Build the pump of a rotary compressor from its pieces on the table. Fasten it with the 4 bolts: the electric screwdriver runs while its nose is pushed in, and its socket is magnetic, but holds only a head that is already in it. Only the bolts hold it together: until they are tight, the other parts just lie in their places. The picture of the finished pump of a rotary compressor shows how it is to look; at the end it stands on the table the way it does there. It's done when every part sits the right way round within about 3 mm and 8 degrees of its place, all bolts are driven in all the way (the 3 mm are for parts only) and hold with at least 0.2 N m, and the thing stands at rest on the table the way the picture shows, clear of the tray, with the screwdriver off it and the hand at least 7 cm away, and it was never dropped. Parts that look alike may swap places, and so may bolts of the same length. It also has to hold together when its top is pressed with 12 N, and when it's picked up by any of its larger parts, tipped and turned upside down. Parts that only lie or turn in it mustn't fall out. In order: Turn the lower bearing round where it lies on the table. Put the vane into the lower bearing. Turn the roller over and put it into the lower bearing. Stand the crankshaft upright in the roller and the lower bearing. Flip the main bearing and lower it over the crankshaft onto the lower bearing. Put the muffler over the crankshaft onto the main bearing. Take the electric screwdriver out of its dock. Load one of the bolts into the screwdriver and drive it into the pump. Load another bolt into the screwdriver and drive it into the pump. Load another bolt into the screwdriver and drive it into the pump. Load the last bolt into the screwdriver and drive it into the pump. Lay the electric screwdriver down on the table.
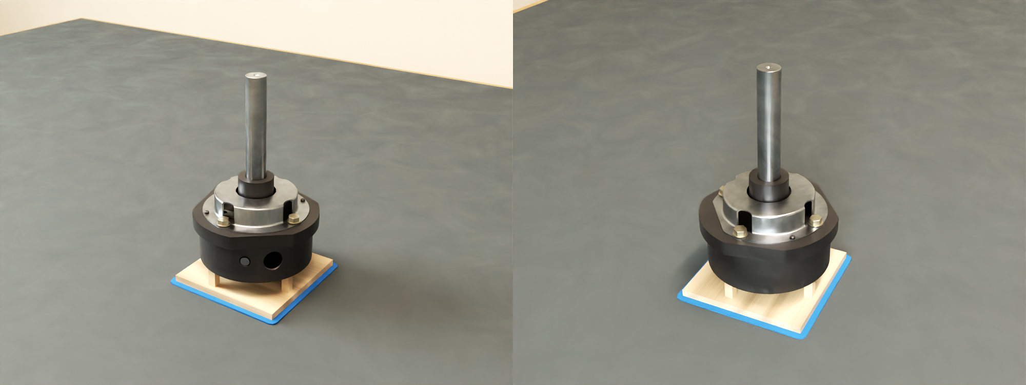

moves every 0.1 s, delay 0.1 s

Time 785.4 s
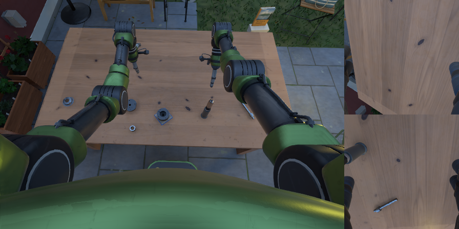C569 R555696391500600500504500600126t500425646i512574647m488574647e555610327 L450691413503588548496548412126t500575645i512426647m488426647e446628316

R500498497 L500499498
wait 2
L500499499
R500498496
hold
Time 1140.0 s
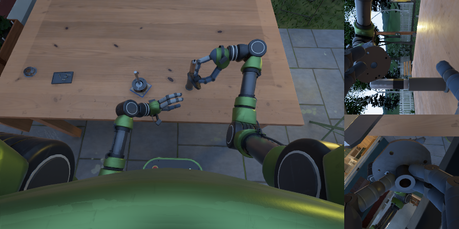C568 R528651356432561459573556462016t500485643i512518645m488518646e565645289 L508674335596500530497600509095t500557646i512445647m488445647e445651231

R434491512524479481500t500515494
R436497518523479482500 L500500499500500500500
R438503525523479482500 L500500499
R440507531522480483500
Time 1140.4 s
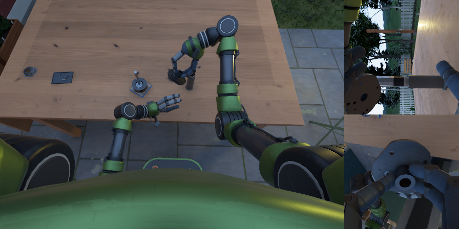C568 R504649361462586467591541501016t500485643i512518645m488518646e550638301 L506674334595499531498600509095t500557646i512445647m488445647e446651229

R443511534522480483500
R446513536522480484500
R452513533520481485500
R460511529518483487500i500487495
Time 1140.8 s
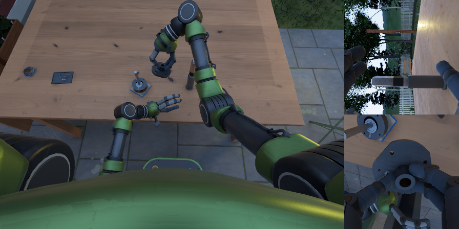C568 R487653371483597482594521528016t500485643i512518645m488518646e539630308 L506674334595499531498600509095t500557646i512445647m488445647e446651228

R470508522514487490500m500485494
R481505515510491493500
R490502508506494496500
R496500504
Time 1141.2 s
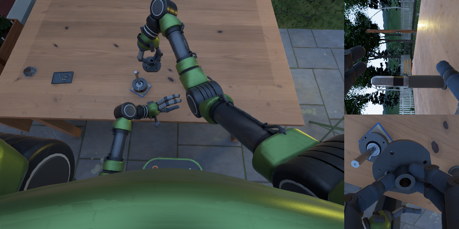C568 R475657380499600498588502547016t500485643i512518645m488518646e528620313 L507674334595499531498600509095t500557646i512445647m488445647e446651228

hold
hold
hold
hold
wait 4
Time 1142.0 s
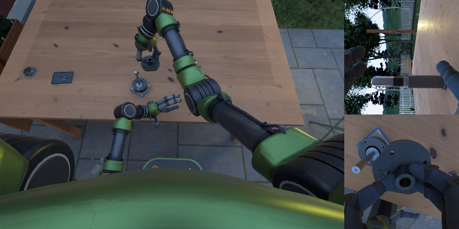C568 R474657381500600500588500548016t500485643i512518645m488518646e527620314 L507674334595499531498600509095t500557646i512445647m488445647e446651228

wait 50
Rt500514494
hold
hold
hold
hold
hold
hold
hold
hold
hold
hold
hold
hold
hold
hold
hold
hold
hold
hold
hold
hold
hold
hold
hold
hold
hold
Rm500484493
hold
hold
hold
Rm500485494
hold
hold
hold
hold
hold
hold
hold
hold
hold
hold
hold
hold
hold
hold
hold
hold
hold
R498497497500500501500
R494497496499500502500
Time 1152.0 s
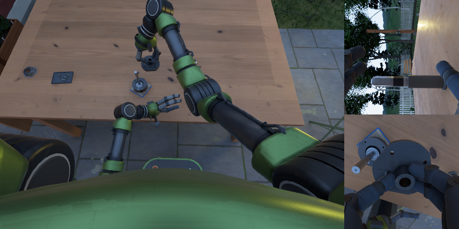C568 R474657380500600499588501548016t500485643i512518645m488518645e527620313 L506674334595499531498600509095t500557646i512445647m488445647e446651228

R487496492497500504500
R479496489494499505500
R473495486492498507500
R471495485492498508500
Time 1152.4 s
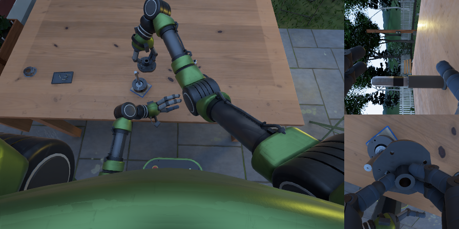C568 R469657378496600495587506549016t500485643i512518645m488518645e526619314 L506674334595499531498600509095t500557646i512445647m488445647e446651228

R474497485493499508500
R479500488494499508500
R485503491495500507500
R492504494497500505500
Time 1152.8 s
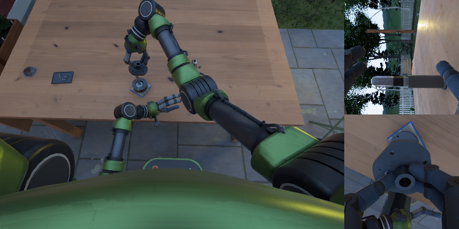C568 R460657373486598486585519549016t500485643i512518645m488518645e523617314 L507674334595499531498600509095t500557646i512445647m488445647e446651228

R496504496498500503500
R499504497
R500503498
R500502498
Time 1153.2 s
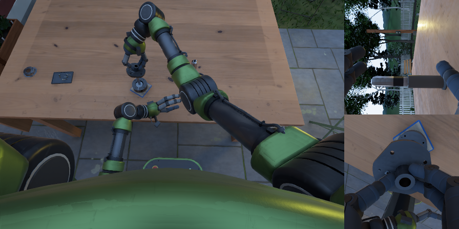C568 R458659372484597484585522548016t500485643i512518645m488518645e523617314 L507674334595499531498600509095t500557646i512445647m488445647e446651228

R500502498
R500501498
R500500498
R500500498
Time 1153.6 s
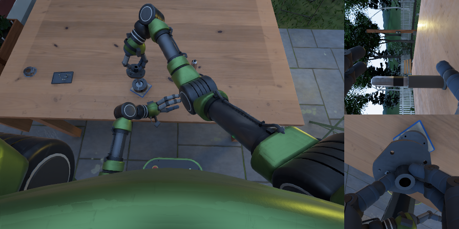C568 R458660372484597484585522549016t500485643i512518645m488518645e523617314 L507674334595499531498600509095t500557646i512445647m488445647e446651228

R499499498
R499499498
R499499498
R499499498
